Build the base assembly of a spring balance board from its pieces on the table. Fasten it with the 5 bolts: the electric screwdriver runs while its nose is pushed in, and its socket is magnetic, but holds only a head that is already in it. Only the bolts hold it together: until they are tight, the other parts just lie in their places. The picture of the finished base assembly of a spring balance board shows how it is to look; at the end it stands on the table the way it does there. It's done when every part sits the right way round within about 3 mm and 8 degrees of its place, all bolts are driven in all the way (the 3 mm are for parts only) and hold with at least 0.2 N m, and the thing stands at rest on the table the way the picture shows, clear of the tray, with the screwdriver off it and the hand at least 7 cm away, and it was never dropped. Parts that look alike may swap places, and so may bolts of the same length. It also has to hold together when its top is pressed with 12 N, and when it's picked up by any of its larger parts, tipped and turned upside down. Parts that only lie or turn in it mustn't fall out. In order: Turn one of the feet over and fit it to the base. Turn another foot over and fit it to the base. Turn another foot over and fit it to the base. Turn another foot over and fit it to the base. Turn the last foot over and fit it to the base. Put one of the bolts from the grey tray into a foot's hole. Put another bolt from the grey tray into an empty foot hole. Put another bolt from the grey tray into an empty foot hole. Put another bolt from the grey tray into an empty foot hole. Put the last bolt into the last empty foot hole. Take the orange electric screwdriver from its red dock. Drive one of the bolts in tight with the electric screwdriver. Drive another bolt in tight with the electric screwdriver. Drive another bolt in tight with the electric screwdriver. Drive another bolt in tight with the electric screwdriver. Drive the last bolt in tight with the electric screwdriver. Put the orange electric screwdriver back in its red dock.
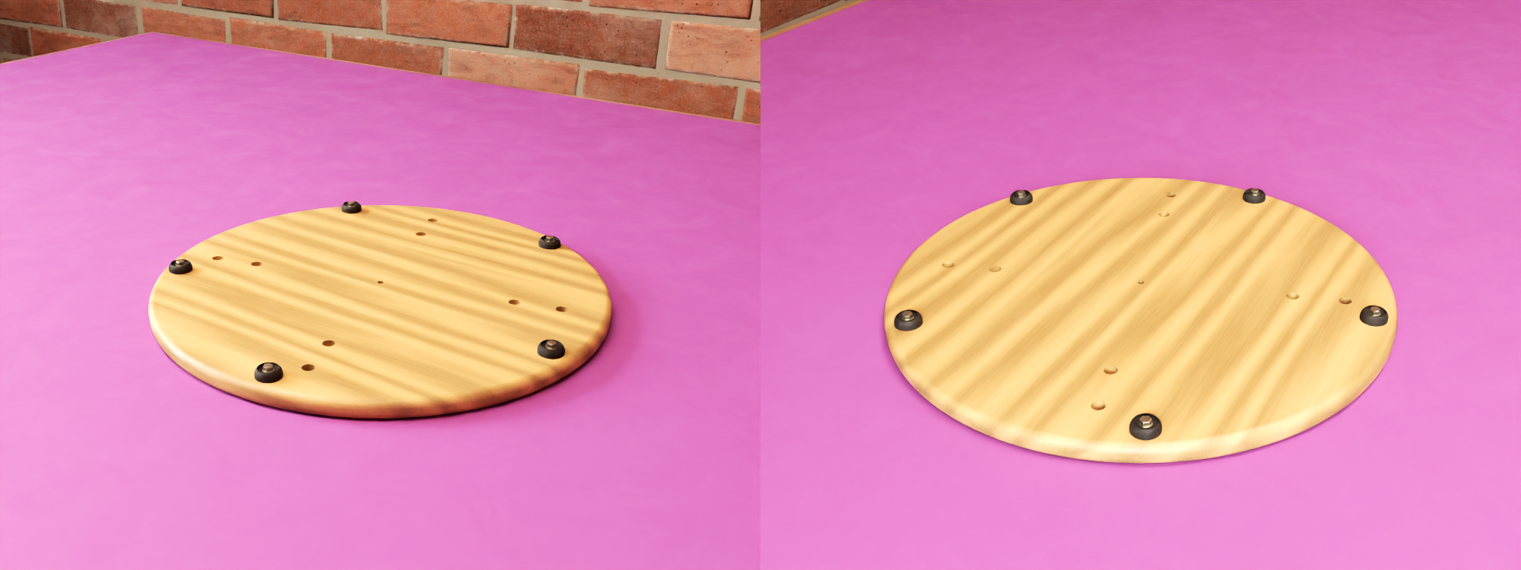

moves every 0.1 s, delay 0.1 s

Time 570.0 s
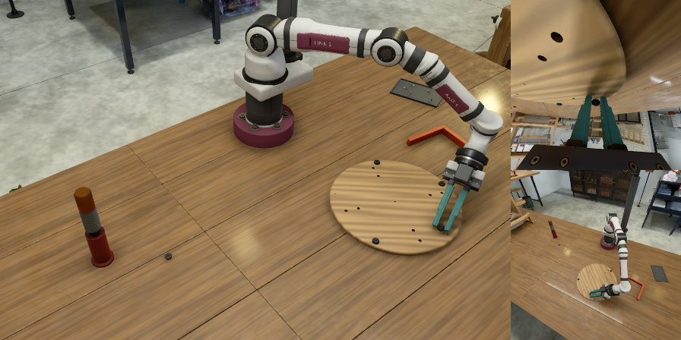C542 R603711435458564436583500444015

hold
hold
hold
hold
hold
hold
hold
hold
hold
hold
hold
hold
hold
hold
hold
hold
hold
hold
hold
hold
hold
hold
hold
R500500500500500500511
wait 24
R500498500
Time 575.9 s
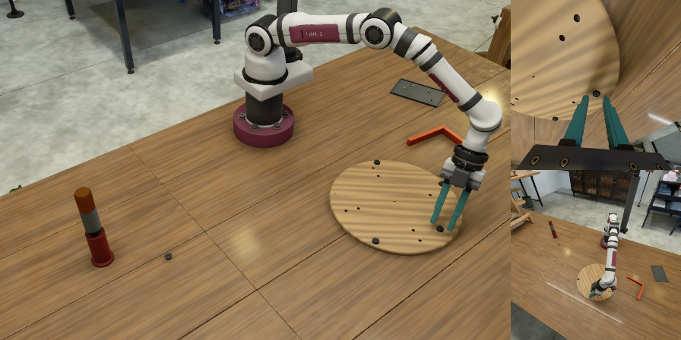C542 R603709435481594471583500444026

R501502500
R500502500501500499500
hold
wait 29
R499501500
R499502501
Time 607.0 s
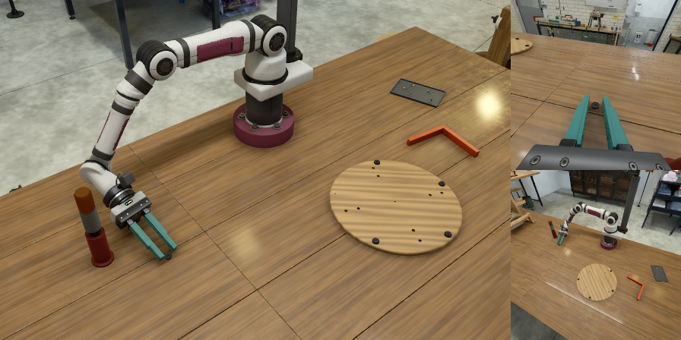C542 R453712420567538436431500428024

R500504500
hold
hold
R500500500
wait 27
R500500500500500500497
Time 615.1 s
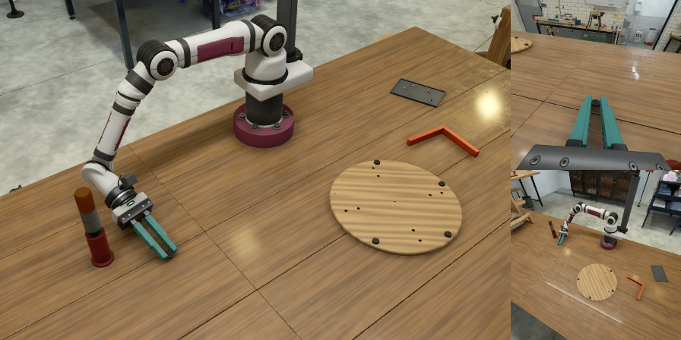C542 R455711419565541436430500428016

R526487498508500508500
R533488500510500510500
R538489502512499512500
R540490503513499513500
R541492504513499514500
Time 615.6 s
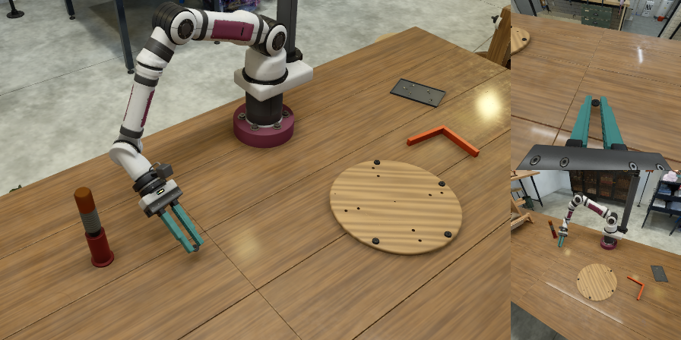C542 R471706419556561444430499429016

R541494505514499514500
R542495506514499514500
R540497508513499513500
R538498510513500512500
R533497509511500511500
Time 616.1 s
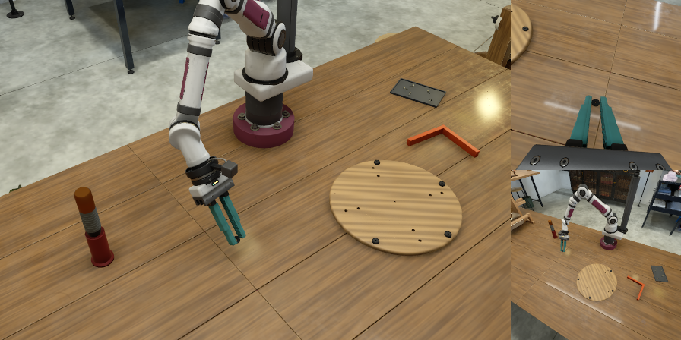C542 R492703422538585463430499428016

R528496508510500511500
R526497508510499510500
R525497508509499508500
R524498509509500508500
R525498511509500509500
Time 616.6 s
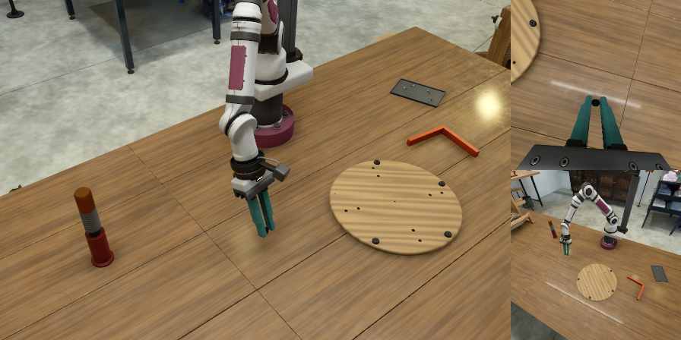C542 R508702426519596481431499428016

R528499513510500510500
R530500516512500511500
R531500518513500513500
R530499519513500513500
R529499520513501514500
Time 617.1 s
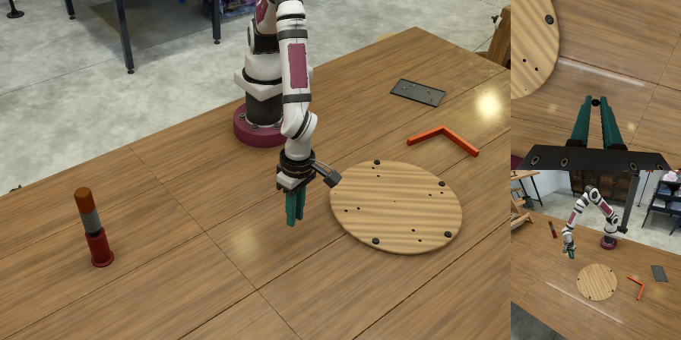C542 R523701433499600500431499427016

R529500521513501514500
R528502522514500513500
R526503523514500513500
R524503524513500513500
R522503525513500513500
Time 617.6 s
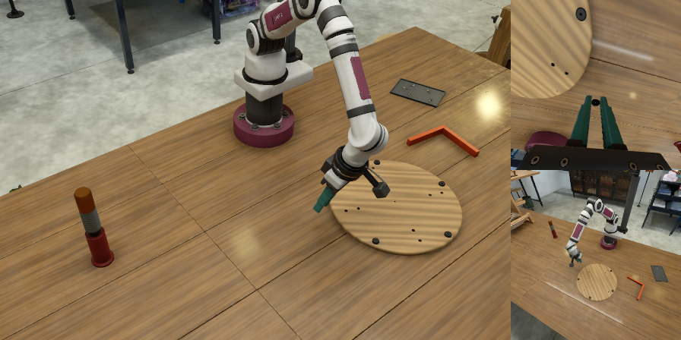C542 R537702444474594524431499428016

R521504525514500513500
R520506525514500513500
R519508526514500514500
R517509527513500514500
R514512524511500511500
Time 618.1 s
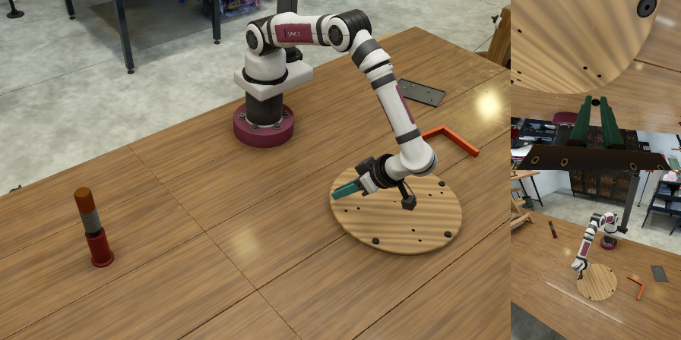C542 R549705457452575545431499427016

R510514519509501509500
R505513512506501505500
R502510504503500502500
R501506500501500500500
hold
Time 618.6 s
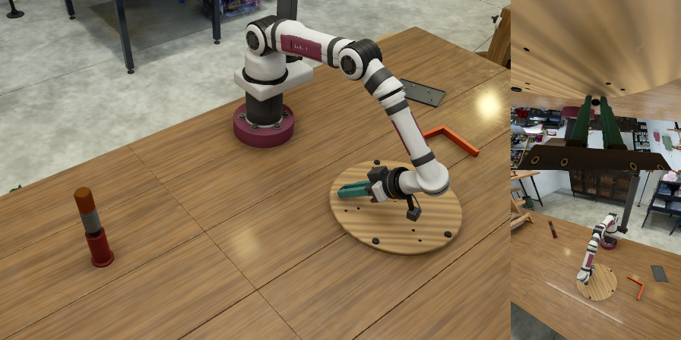C542 R553711464444563553431500427016

R500501500
hold
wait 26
R500500500500500500511
hold
hold
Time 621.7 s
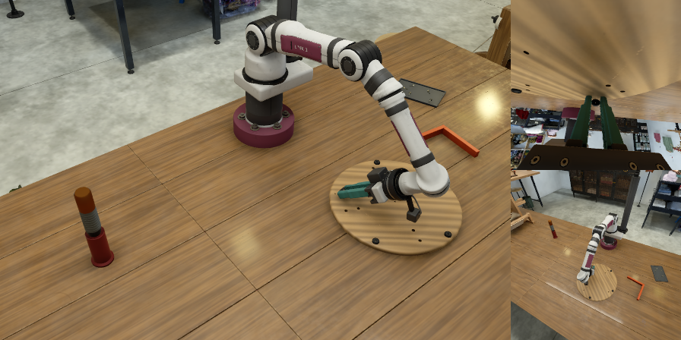C542 R553711464444564553431500428016

hold
hold
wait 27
R500498500499500499500
R500497500497500497500
R500496499494500494500
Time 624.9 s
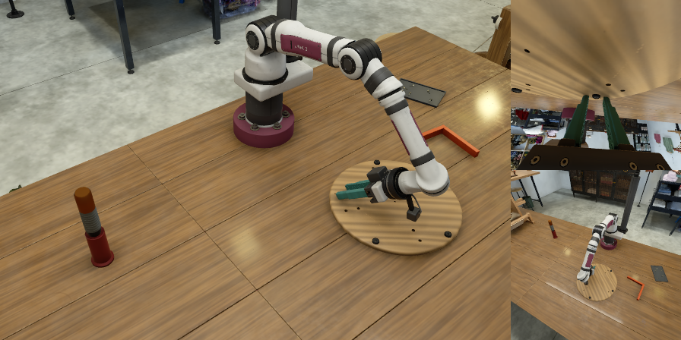C542 R553711464445565552431500428027

R500496499491500490500
R501497500489500488500
R501497500488501487500
R501497499487501486500
R501498499487500486500
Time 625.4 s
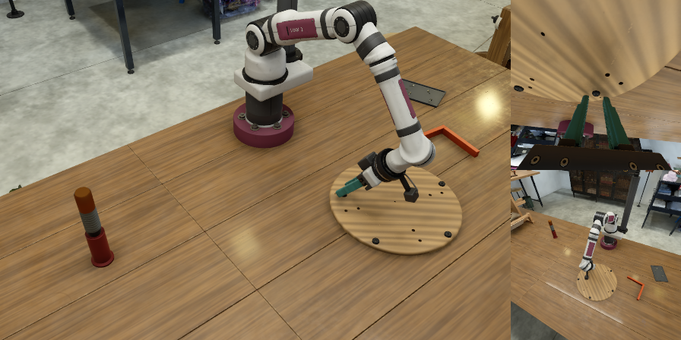C542 R553709464460583539431500428027

R500499500487500486500
R500500500488500487500
R500501500488500488500
R500502499491500491500
R500503499495500494500
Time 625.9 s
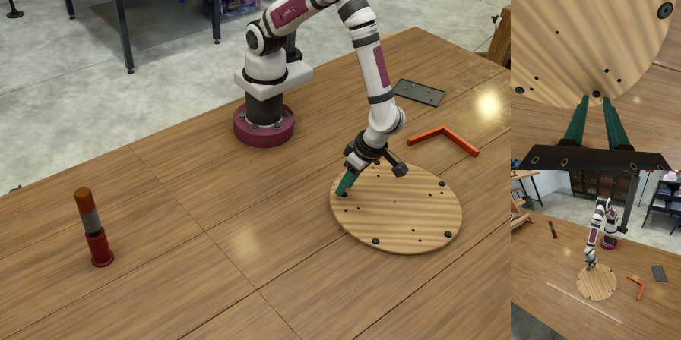C542 R553709464481597517431499428027

hold
R500501500
hold
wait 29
R500501500
R500503500
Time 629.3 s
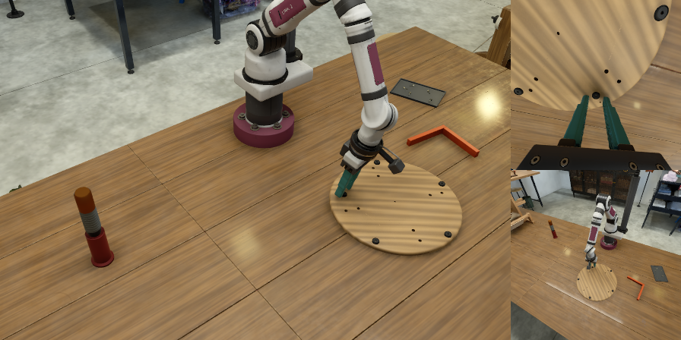C542 R553710464484598515431500428027

R500505500
R500505500
R500503500
hold
R500501500
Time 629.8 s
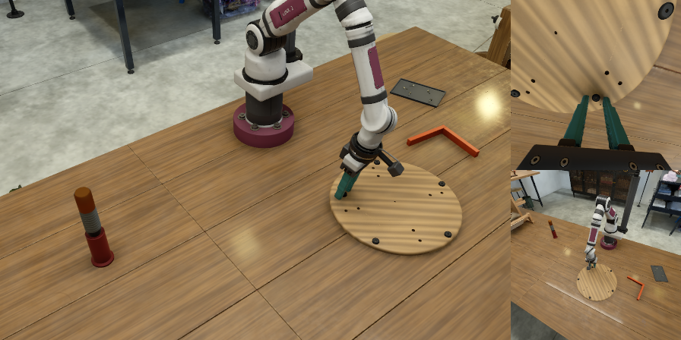C542 R553712464484598515431500428027

R500501500500500500497
R500500500
hold
R500500500500500500497
hold
R500500500500500500497
hold
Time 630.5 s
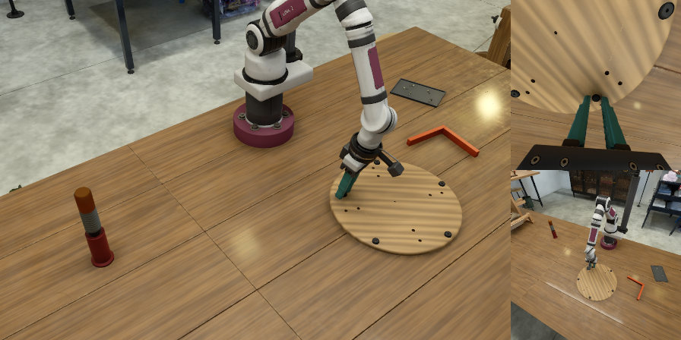C542 R553712464484598515431500428021

R500500500500500500497
hold
R500500500500500500497
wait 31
R499499500
R495498501
R490498502
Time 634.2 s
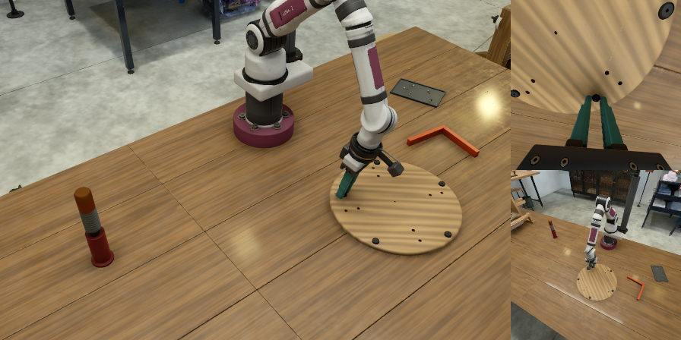C542 R553712464484598515431500428016

R489500502
R491501501
R494501500
R497501500
hold
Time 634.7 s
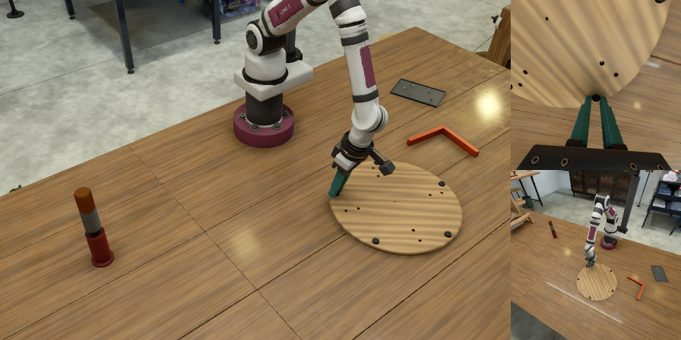C542 R548712465485598515431500428016

hold
hold
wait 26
R499500501
hold
hold
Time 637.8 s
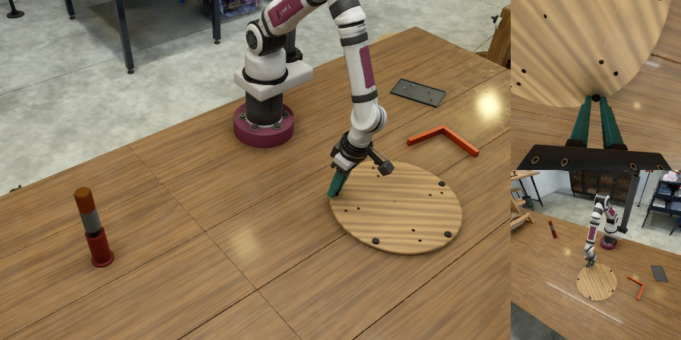C542 R548712465484598515431500428016

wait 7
R500500500499500500507
hold
R500500500500500500500
hold
hold
hold
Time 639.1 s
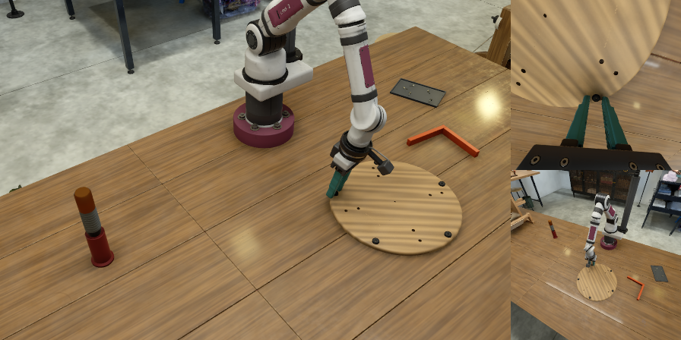C542 R548712465484598515431500428023

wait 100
R500499501
R501498501
R504494505500498500500
R508490511500496499500
R515487522499492499500
R522485533499488499500
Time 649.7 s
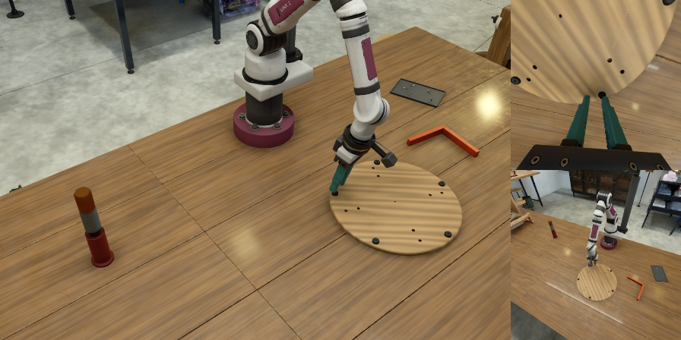C542 R550709469485598513434500425023

R527486540499486498500
R529488542500486498540
R529489543500485498540
R530489543501485497540
R531489544501485497528
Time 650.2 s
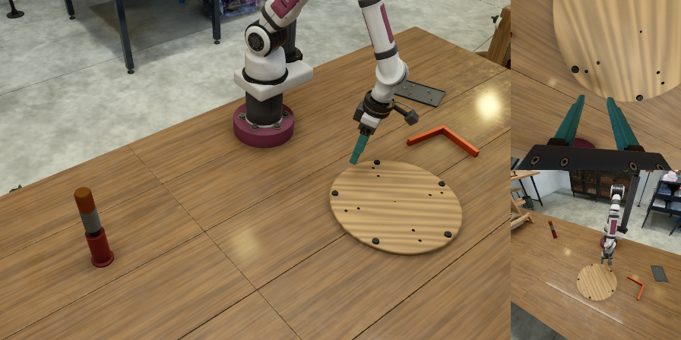C542 R565702490484599506456498410050

R531489545501485497500
R531490545501485497500
R531490546501485497500
R531490546501484497500
R530491545502484498500
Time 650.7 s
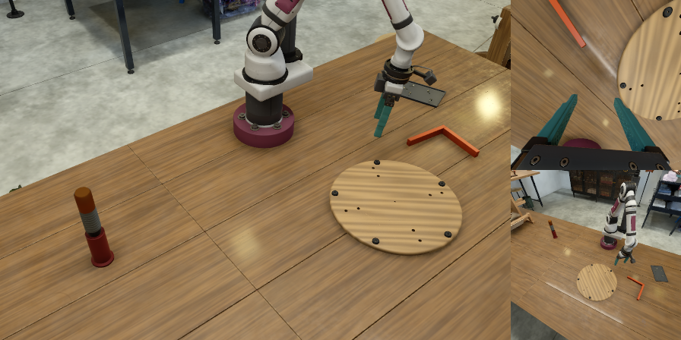C542 R582696513487599500483498402070

R530492544502485498500
R531492544502485497500
R532492545502484497500
R532492545502484497500
R532493545502484497500
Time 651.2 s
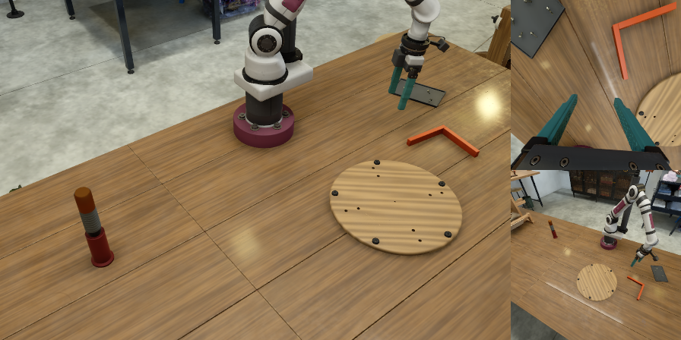C542 R599692536491600497512498401070

R533495545502485497500
R532496545502485497500
R530497545502484497500
R530498545503484497500
R531500545503484497500
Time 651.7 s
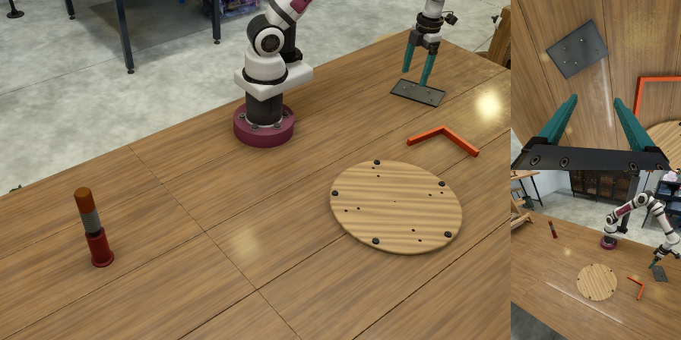C542 R617689562496600497542499409070

R529502541502486497500
R526503535502487497500
R518504524502491498500
R510506513502496498500
R504505505
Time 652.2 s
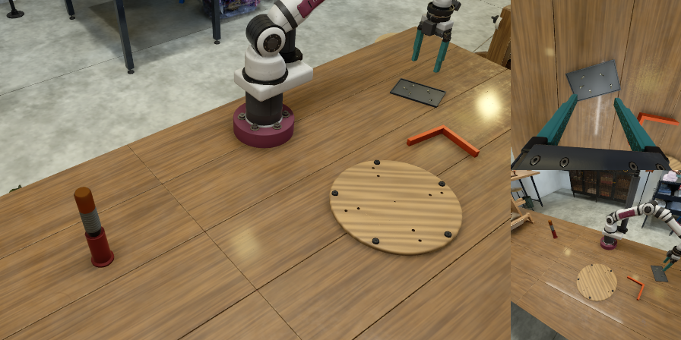C542 R628690577499600498558499419070

R502502501501499499500
R501500500
hold
hold
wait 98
R500500500500500500460
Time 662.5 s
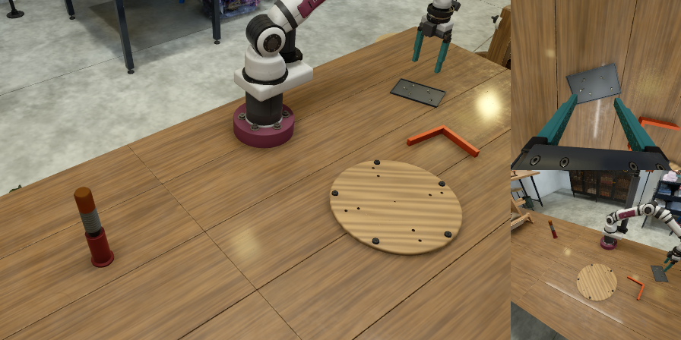C542 R629691577500600499559500419070

R500501500500500500460
R501503499500499501460
R503507497499498501500
R506514495498496501500
R511525492498492503500
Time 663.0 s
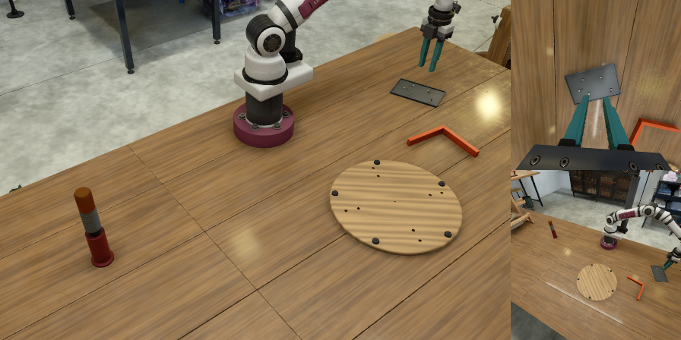C542 R630693577499600499561500421027

R514533490497489504500
R514534488497489503500
R512529489497491502500
R510520492498494501500
R507511495499496500500
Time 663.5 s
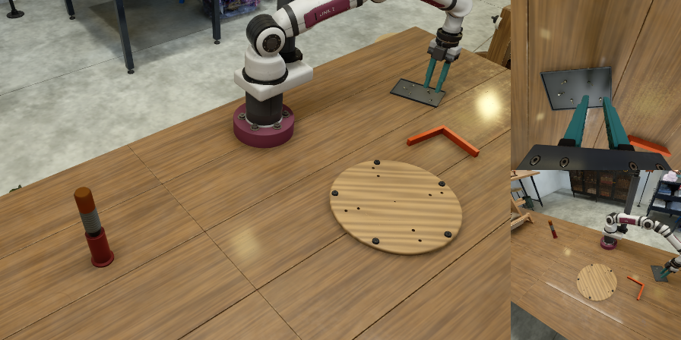C542 R636709571493599493574500433027

R504505497499498500500
R502502499
hold
R501500500
hold
hold
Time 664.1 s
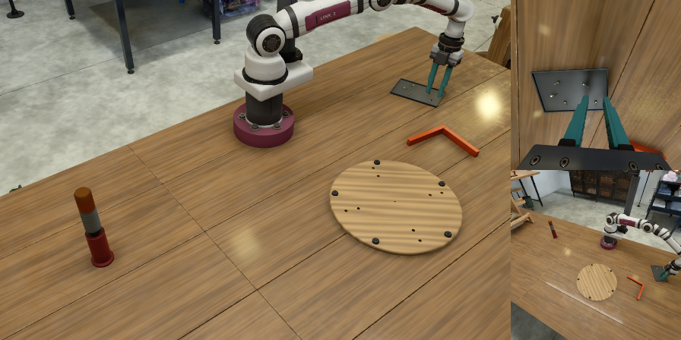C542 R637711570493599492575500434027

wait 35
R500500500500500500486
hold
R499500499
R499501498
R499502498500501500500
R498503497
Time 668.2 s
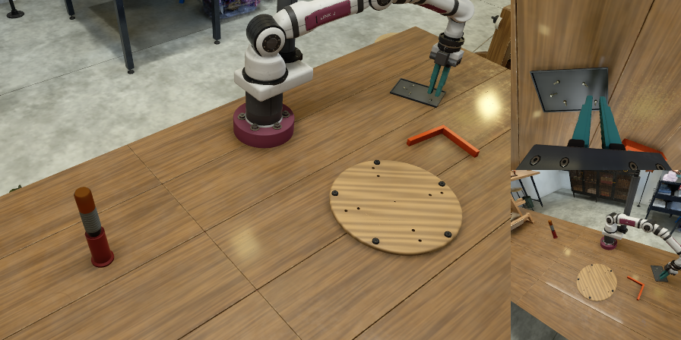C542 R637711570493599492575500434013

R498502497
R499502498
R499503499500501500500
R499504500
R500504500
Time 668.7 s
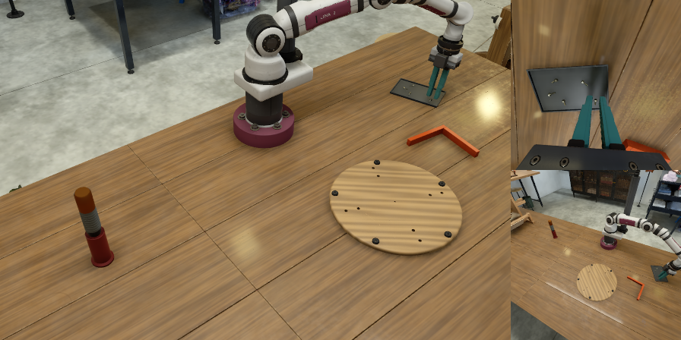C542 R636712569493599492574500433013

R500503500
R500503500
R500504501
R500504501
R500504500
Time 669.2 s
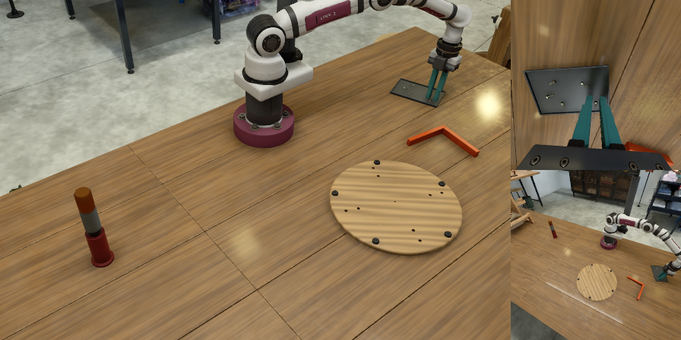C542 R636714569493599492574500433013

R500503499
R500500500
hold
hold
hold
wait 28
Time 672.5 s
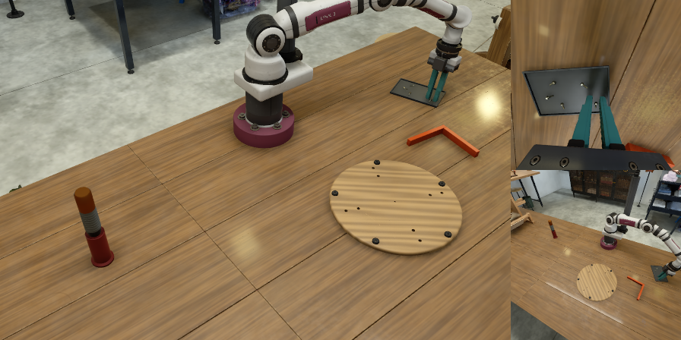C542 R636715569493599492574500433013

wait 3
R500500499500500500497
hold
R500500500
R500500500500500500497
hold
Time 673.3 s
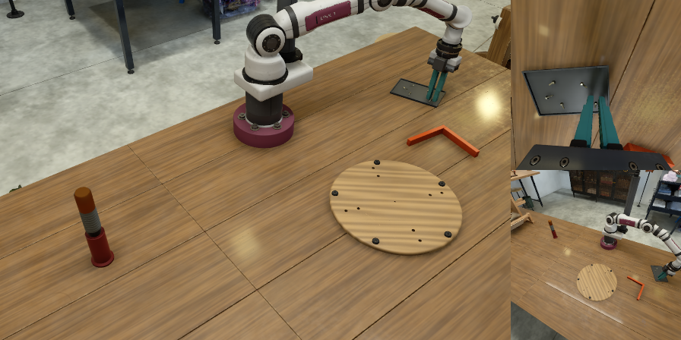C542 R636715569493599492574500433007

R500500500
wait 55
R500500500500500500497
R500498500500500500504
R501495498
R501489495501501499500
R502484488502502498500
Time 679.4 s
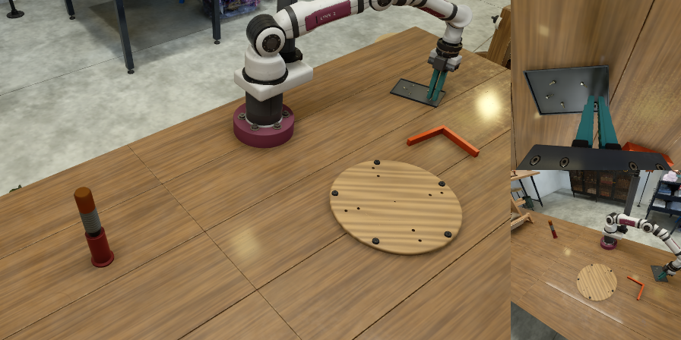C542 R636714569493599492574500433006

R505481475504505496500
R506481463506507494500
R504483455508509492500
R503486450508509492500
R501488449507509492500
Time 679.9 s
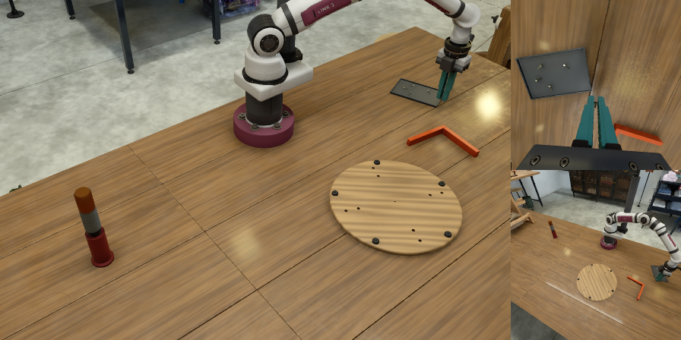C542 R638705553502600502567500426006

R499489449506510491500
R497490449506510490500
R495491448506510490500
R492493448506510490500
R489494449506510490500
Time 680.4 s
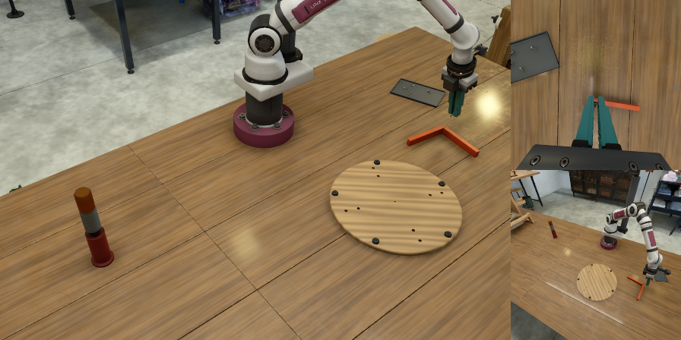C542 R637699526522597513553500415006

R487494449505510489500
R485495449505510489500
R484495451504510490500
R483495455504510490500
R481497458503510490500
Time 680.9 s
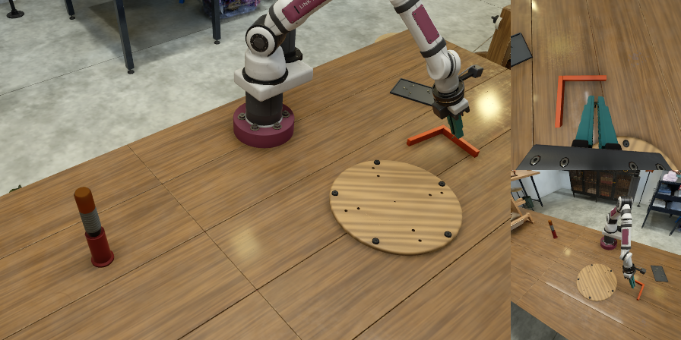C542 R628695497546587517534500406006

R479498459503509489500
R477499458503509489500
R475499457502510488500
R473500458502511488500
R470501458502511487500
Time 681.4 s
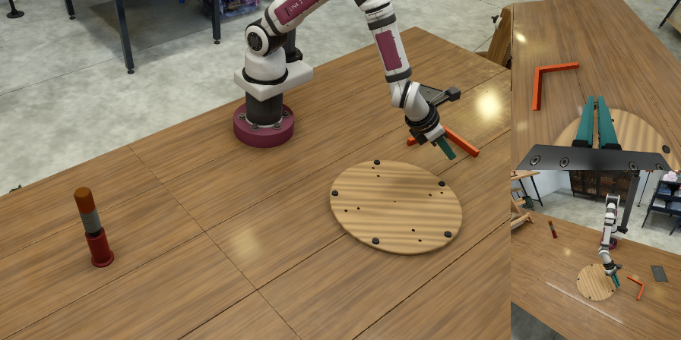C542 R617694477564576512519500402006

R468501459501510487500
R466502460500510487500
R464505462500511487500
R461506464500511486500
R459506467500511486500
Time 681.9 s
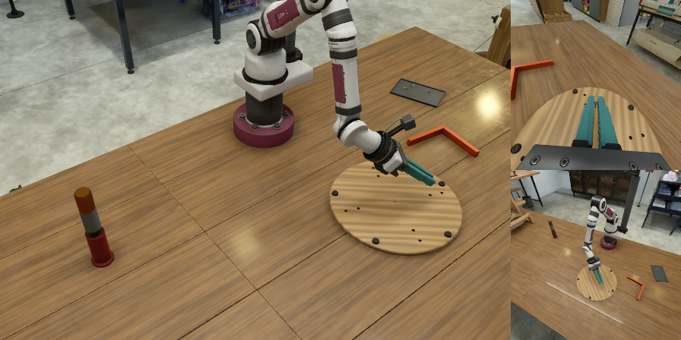C542 R598695455582557499499500400006

R457508469499511487500
R458511471498510487500
R463514476498509488500
R472517484499507491500
R482517490499505494500
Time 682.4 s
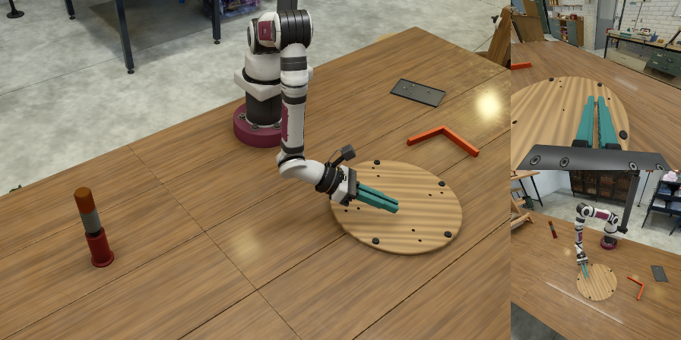C542 R575700439592535481480500402006

R492512496
R498506499
hold
hold
hold
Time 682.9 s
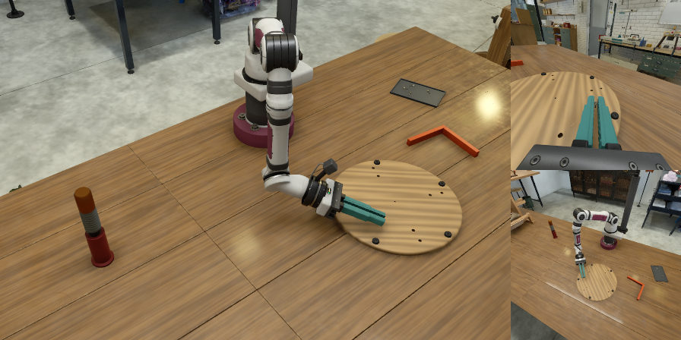C542 R570705437593530477476500403006

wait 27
R499500498
R498500493
R496501487
R493502483500501500500
R491502480
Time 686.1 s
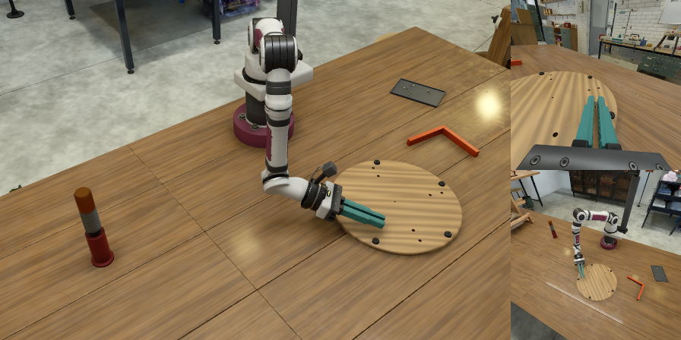C542 R569705434593530477476500403006

R492503483
R495505490
R498505496
R500503499
hold
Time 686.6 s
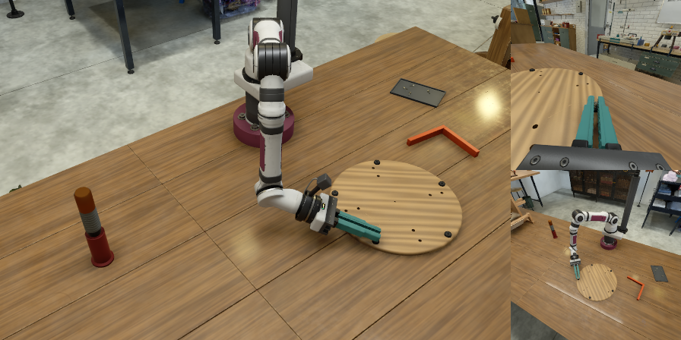C542 R566707427593530477475500403006

R500502501
hold
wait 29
R500501500
R499501500
hold
